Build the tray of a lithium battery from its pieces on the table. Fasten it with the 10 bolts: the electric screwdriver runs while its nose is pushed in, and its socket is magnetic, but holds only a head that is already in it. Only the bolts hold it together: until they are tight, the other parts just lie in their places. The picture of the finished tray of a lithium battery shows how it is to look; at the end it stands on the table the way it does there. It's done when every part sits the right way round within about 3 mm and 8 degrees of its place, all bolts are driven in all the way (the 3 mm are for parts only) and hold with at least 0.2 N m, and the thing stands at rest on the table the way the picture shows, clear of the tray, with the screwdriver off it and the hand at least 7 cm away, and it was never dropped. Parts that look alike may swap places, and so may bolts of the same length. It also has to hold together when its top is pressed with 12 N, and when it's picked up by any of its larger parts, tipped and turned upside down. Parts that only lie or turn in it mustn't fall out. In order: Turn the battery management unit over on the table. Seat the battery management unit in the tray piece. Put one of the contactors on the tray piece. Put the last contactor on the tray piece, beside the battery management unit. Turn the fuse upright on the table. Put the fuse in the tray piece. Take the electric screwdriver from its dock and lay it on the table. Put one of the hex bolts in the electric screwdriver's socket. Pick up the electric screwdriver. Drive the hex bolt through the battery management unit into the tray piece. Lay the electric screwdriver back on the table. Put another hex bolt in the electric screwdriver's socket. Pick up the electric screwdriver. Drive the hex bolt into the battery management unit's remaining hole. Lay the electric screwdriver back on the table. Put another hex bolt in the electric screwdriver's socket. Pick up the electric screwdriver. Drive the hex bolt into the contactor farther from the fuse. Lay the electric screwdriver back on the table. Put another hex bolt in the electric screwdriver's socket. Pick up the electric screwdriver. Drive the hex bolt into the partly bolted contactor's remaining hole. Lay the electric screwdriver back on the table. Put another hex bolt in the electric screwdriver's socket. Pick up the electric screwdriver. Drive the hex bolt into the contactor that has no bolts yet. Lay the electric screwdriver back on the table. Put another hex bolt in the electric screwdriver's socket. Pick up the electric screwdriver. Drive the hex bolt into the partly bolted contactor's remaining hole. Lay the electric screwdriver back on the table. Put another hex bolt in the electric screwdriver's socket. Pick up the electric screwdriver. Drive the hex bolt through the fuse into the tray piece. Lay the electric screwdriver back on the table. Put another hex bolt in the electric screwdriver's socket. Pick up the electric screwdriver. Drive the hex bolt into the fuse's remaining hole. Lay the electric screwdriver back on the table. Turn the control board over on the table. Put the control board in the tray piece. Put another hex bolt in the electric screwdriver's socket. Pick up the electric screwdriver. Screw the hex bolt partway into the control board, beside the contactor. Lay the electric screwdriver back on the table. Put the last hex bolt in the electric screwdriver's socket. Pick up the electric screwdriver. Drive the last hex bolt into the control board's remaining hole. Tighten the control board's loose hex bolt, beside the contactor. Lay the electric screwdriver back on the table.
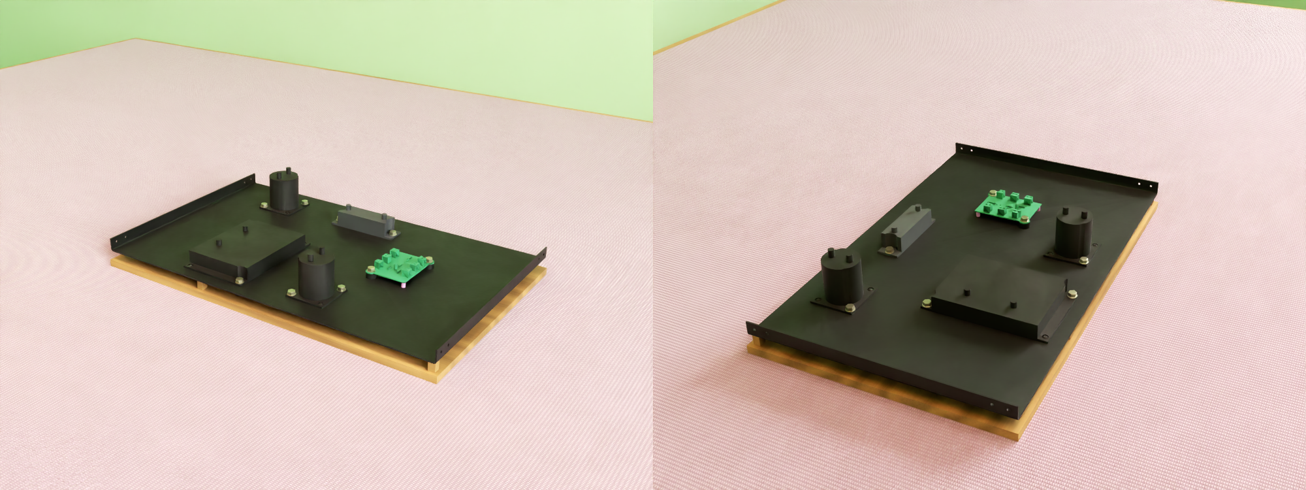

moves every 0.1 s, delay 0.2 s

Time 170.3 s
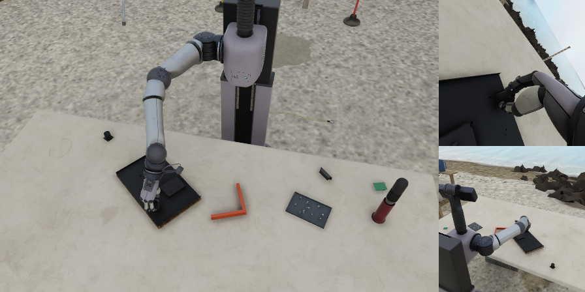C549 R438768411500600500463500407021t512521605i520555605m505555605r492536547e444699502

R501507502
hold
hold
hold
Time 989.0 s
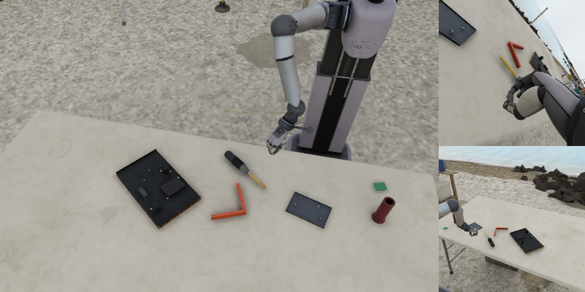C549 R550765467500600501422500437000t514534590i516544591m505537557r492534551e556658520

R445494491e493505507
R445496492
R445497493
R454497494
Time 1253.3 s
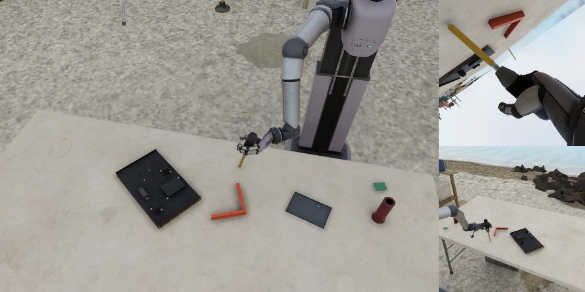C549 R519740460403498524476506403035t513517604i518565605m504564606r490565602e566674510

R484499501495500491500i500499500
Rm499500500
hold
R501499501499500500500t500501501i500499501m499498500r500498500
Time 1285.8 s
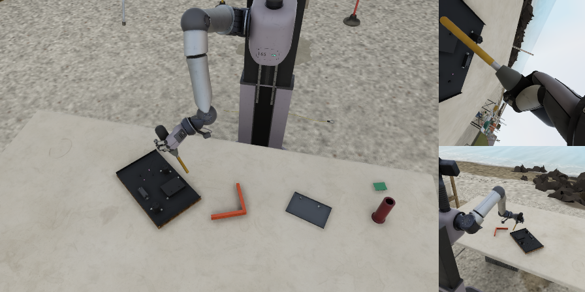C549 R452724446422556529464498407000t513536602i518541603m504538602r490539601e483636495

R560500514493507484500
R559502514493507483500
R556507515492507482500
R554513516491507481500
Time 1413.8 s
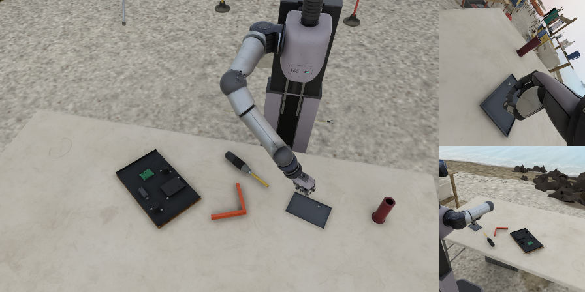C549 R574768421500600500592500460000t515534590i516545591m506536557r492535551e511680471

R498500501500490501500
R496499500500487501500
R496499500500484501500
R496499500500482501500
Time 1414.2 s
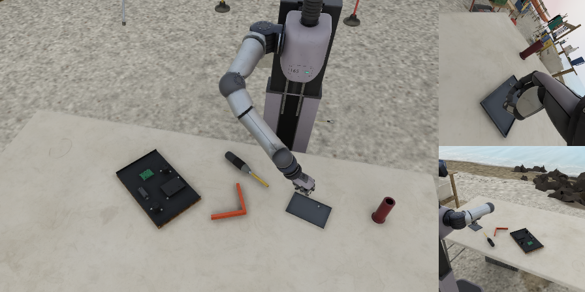C549 R574768421500600500595500470000t515534590i516545591m506536557r492535551e510684471

R496499501500480501500
R496499501500478501500
R495498501500477502500
R495499501500476502500
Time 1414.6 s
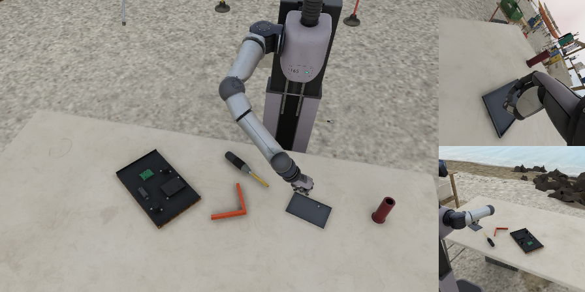C549 R572768421499600499600501493000t515534590i516545591m506536557r492535551e511688472

R495499501499476502500
R495500502499476501500
R496500502499476501500
R495500502499476501500
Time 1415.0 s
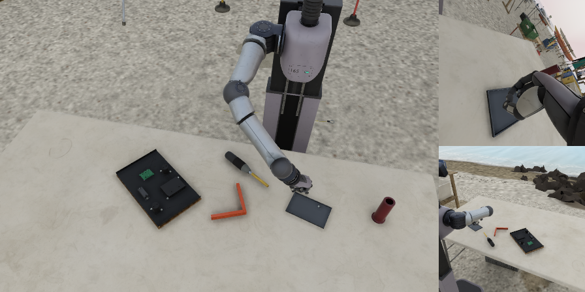C549 R570767421497600498598503522000t515534590i516545591m506536557r492535551e515691470

R495500502499476502500
R495499502499477502500
R495499501499477502500
R495499501499476501500
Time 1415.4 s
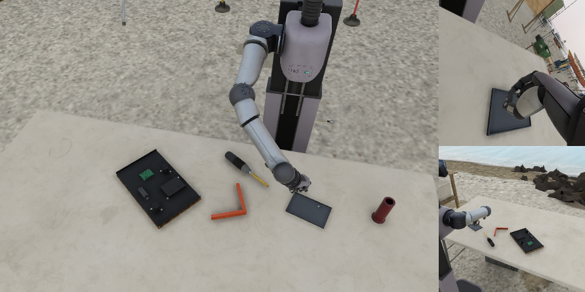C549 R569768421497600496587505548000t515534590i516545591m506536557r492535551e520692469

R494499501499476501500
R494499502499476501500
R494500502499477501500
R495500501499477501500
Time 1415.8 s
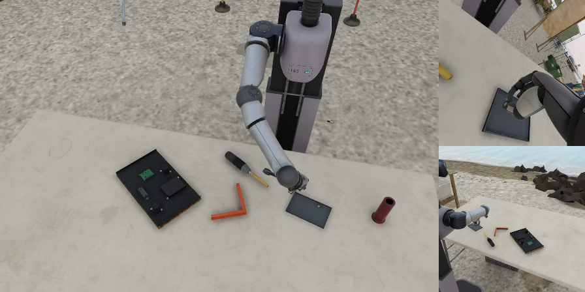C549 R567767421498600494570506571000t515534590i516545591m506536557r492535551e526693467

R495500502498477501500
R494500503498476501500
R493499504498476501500i500499500
R492499503499476501500
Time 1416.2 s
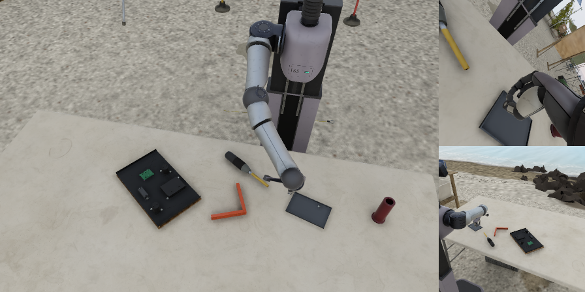C549 R565768422499600491547508588000t515534590i516545591m506536557r492535551e531694467

R493499503499476500500
R494500502499476500500
R495500501498476500500
R495500500498477500500
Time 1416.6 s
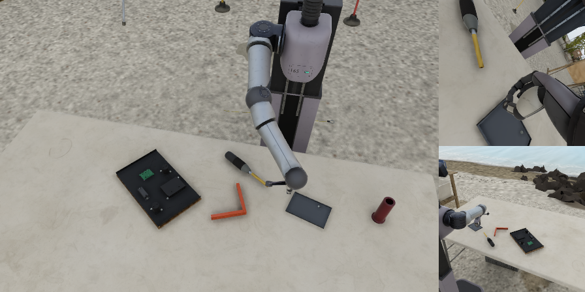C549 R563768423502599490520509597000t515534590i516545591m506536557r492535551e533693466

R495499499498477500500
R495499499499476500500
R494499500499476500500
R494499500499476500500
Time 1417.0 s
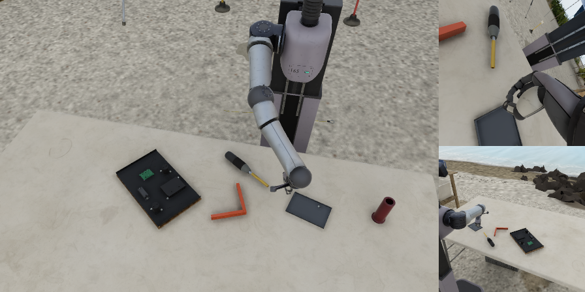C549 R561768423506599489492512599000t515534590i516545591m506536557r492535551e535692466

R494499501498477499500
R494499501498476499500
R494499501499476499500i500498499
R494499501499476499500
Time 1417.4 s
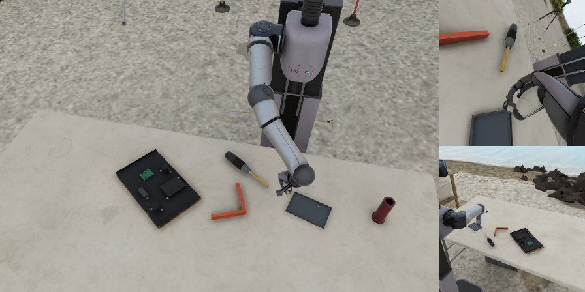C549 R559768423510599489465514593000t515534590i516545591m506536557r492535551e534690465

R494499501499477499500
R494499501499477499500t500502499
R494499502499477499500
R494499501499476499500
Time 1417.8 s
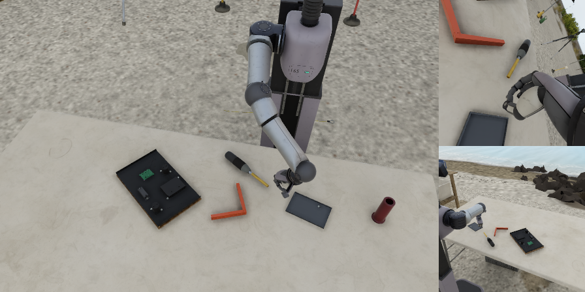C549 R557768424514599492440515579000t515534590i516545591m506536557r492535551e531687465

R494500501499476499500
R494500501500476499500
R494500501500476499500
R493499501500477499500
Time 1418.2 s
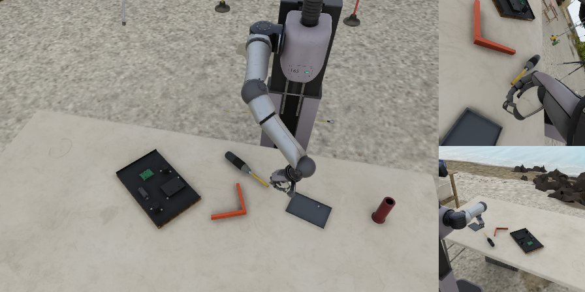C549 R555768424517598495421517558000t515534590i516545591m506536557r492535551e528685465

R494499500499477498500
R494499500499476498500
R494500500500476498500
R494500500500476499500
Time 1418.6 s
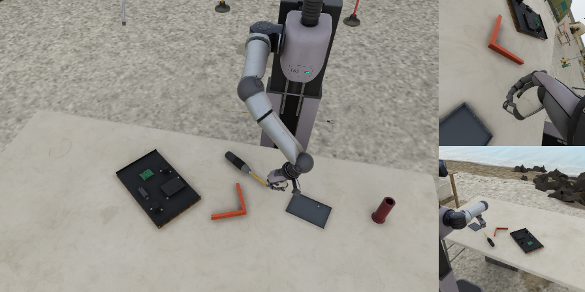C549 R552768425520598500408519534000t515534590i516545591m506536557r492535551e524682466

R494499500500477499500
R494499501500476499500
R494500501500476499500
R494500501500476498500
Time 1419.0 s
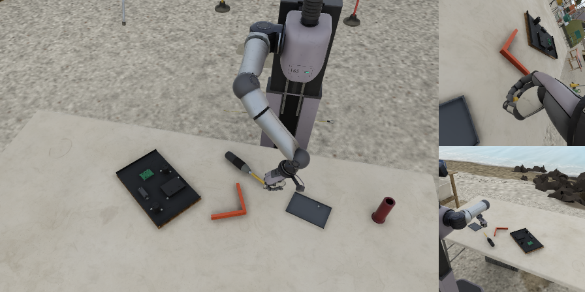C549 R550768425521598506402520506000t515534590i516545591m506536557r492535551e521679467

R495500501501477498500
R495499500501477499500
R495500500501476499500
R496500500501476499500
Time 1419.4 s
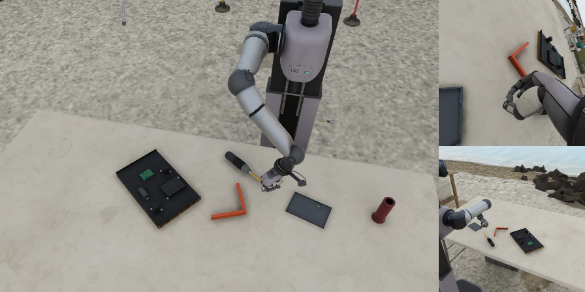C549 R547768425520597513405523479000t515534590i516545591m506536557r492535551e517677468

R496500500501477499500
R496499500500479499500
R496499500500481499500
R497499500500483499500
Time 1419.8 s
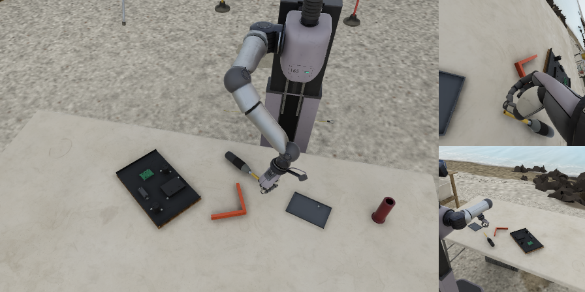C549 R545768425517597519415524454000t515534590i516545591m506536557r492535551e514675469

R497499500501486499500
R498499500501489500500
R499499500500493500500
R499499501500495500500
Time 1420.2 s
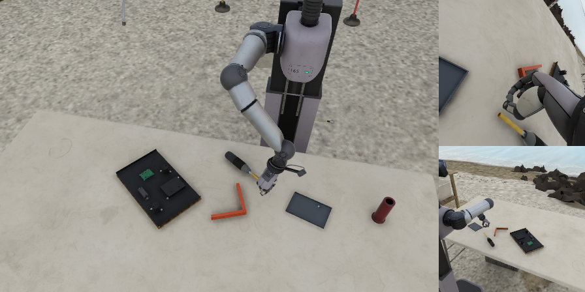C549 R543768425514596523425525439000t515534590i516545591m506536557r492535551e511674470

hold
hold
hold
hold
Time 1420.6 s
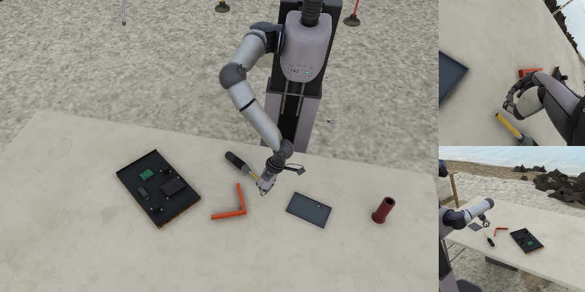C549 R543768425513596523428526436000t515534590i516545591m506536557r492535551e511673471

hold
R501499500
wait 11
R502500502499500501500
R502501503499500502500
R504503506497500503500
R506505508495500505500
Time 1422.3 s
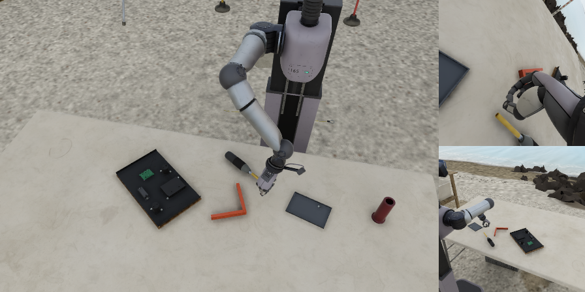C549 R543768426513597523427525436000t515534590i516545591m506536557r492535551e511673471

R508508510493500507500
R509510512492499509500
R509512513492499509500
R509513514492500509500
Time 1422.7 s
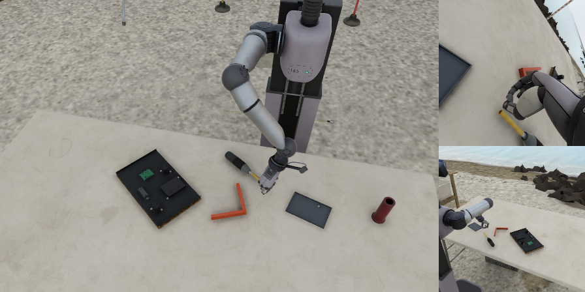C549 R545771428505599516426515434000t515534590i516545591m506536557r492535551e514674469

R507513513493500508500
R506512512494500506500
R503509508
R501507505498500502500
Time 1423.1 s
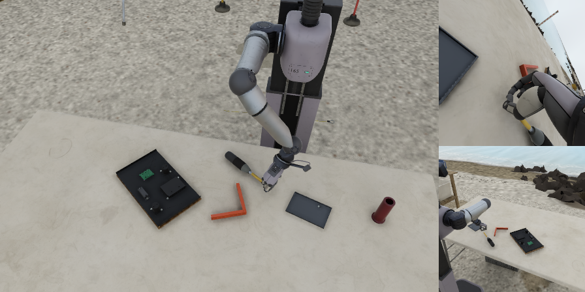C549 R547776433496600507426502433000t515534590i516545591m506536557r492535551e520677467

R500505502
hold
R500501500
hold
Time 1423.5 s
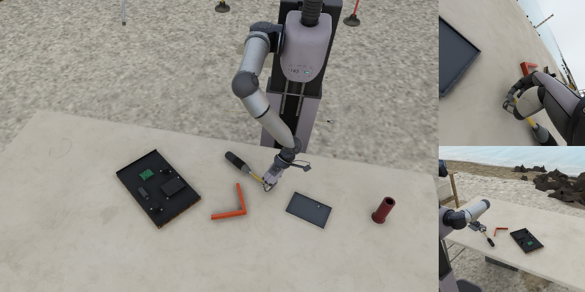C549 R547778434494600506426499433000t515534590i516545591m506536557r492535551e521679467

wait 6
R500499501
R499499501
R498499502
hold
R499499502
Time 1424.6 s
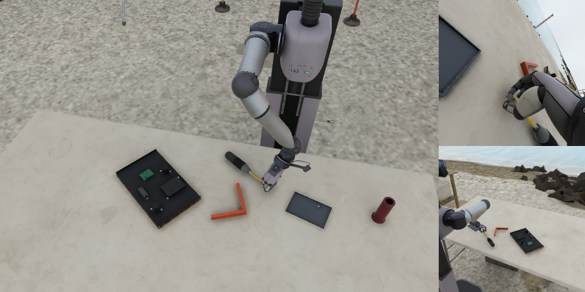C549 R547778434494600506426499433000t515534590i516545591m506536557r492535551e520679467

R499499502
R499500502
R499500502
R499500502
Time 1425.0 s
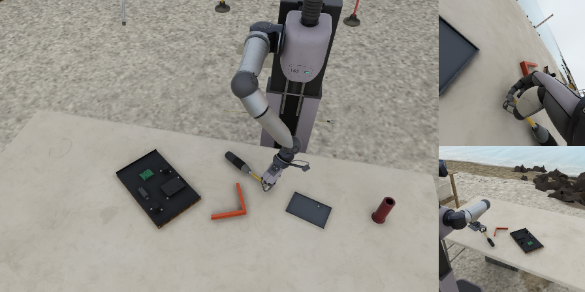C549 R546778434494600506426499433000t515534590i516545591m506536557r492535551e520678467

R498500502
R499500502
R499500502
hold
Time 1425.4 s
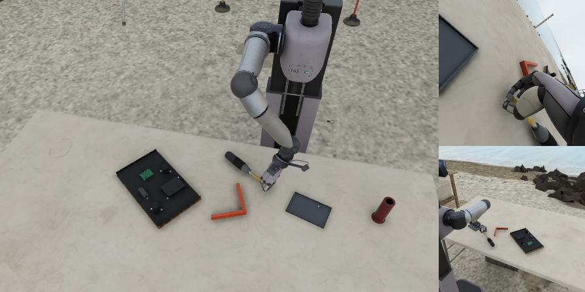C549 R545778435494600506426499433000t515534590i516545591m506536557r492535551e520678467

R501501501
R500501501
hold
R500501501
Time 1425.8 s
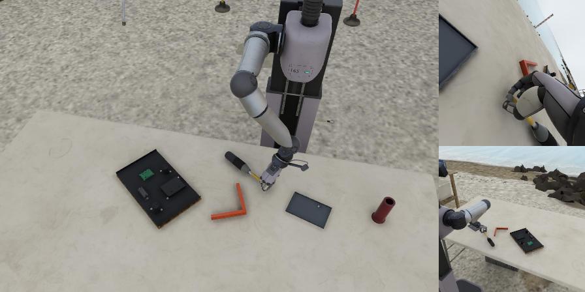C549 R545778435494600506426499433000t515534590i516545591m506536557r492535551e520679467

R500501501499500499500
R500500501495500495500
R500499502491500492500
R500498502489500490500
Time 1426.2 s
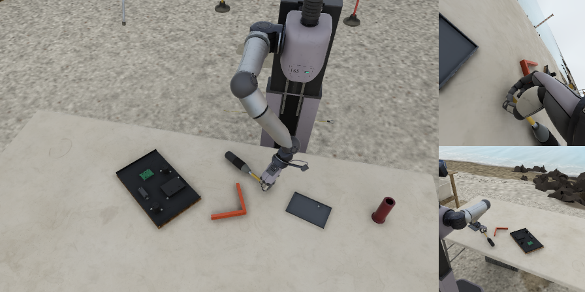C549 R545779435495600505426499433000t515534590i516545591m506536557r492535551e519679467

R500498502491500489500t499501499
R500499502498500489500
R500499501504500489500
R500500502509500489500
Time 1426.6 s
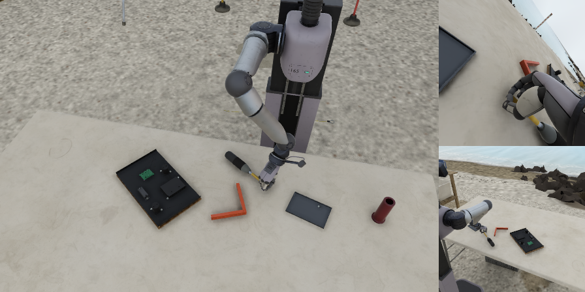C549 R545779435506600494426501433000t515534590i516545591m506536557r492535551e513678469

R501500502511500488500
R501500501511500488500
R501499501508500491500
R501499500501500498500
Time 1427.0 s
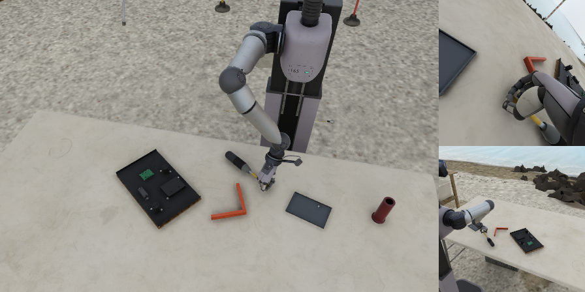C549 R546779435520598504427517434000t515533590i516545591m506536557r492535551e509676472

R500499500495500505500
R500499500490500512500
R500499500487500515500
R500499500485500517500
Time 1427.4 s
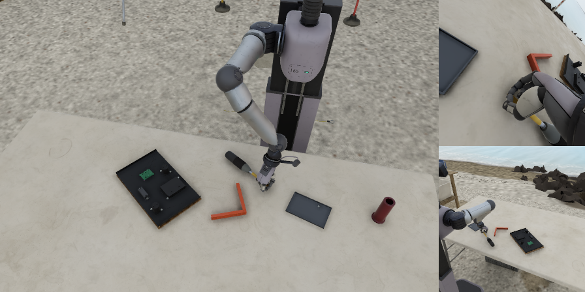C549 R546779435521598505427519435000t515533590i516545591m506536557r492535551e510676471

R499500500484500516500
R499500500485500515500
R499500500486500514500
R499500500488500513500e517515496
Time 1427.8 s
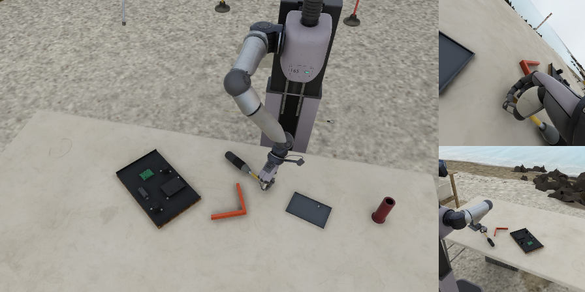C549 R545779435502599488426493433000t515533590i516545591m506536557r492535551e517680468

R499500500490500508500
R499500501494499498500
R500499502498498488500
R500499502501498482500t499501500
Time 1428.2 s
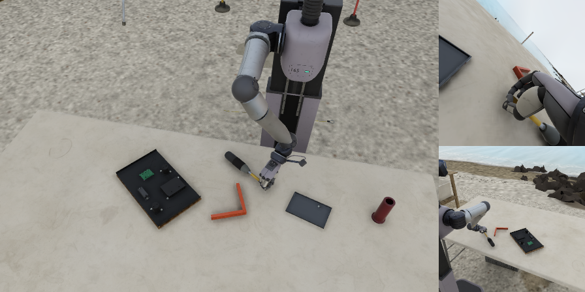C549 R544779434490596475428476435000t515533590i516545591m506536557r492535551e521683467

R500498503503498480500
R501498502505499483500
R502498502506499487500
hold
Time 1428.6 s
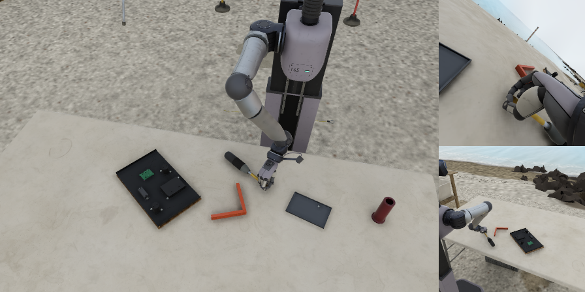C549 R545779434509596475426490434000t515533590i516545591m506536557r492535551e512680470

R501499501503500497500t500502499
R502499499
R502499498
R504500497
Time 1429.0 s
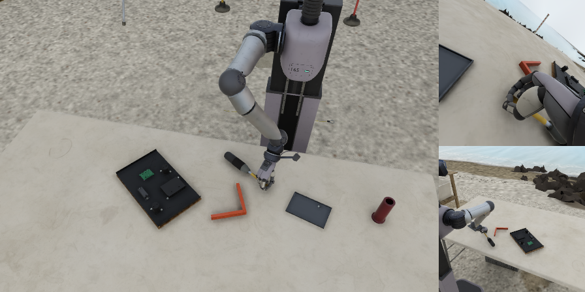C549 R545779435517596480425499433000t515533590i516545591m506536557r492535551e510679471

R505500497
R505500497
R504500497
Rt500501500
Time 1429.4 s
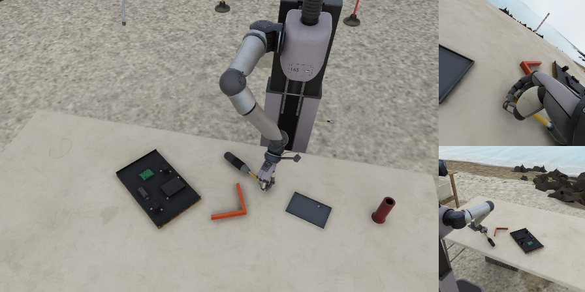C549 R546779434517597480425500433000t515534590i516545591m506536557r492535551e511679470

hold
R501499500
Rt500501500
hold
hold
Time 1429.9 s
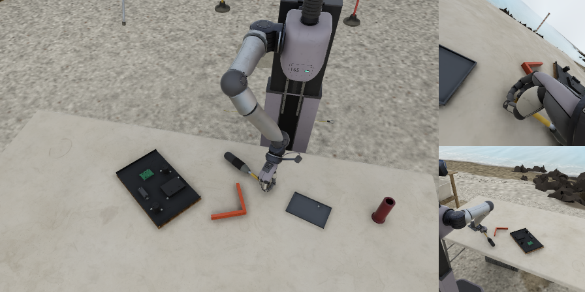C549 R547779433517597480425500433000t515535590i516543590m506536557r492535551e512679470

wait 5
R501496499502500502500
R503490498504500504500
R505483496507500507500
R505478497510500509500
R504474497512500511500
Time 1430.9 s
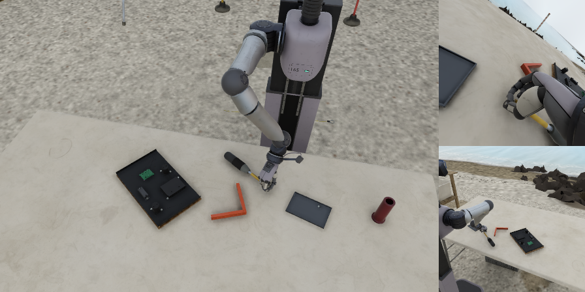C549 R547776432513598484425499433000t515535590i516543590m506536557r492535551e514676469

R502471498513500512500
R502475499511500510500
hold
R501493501
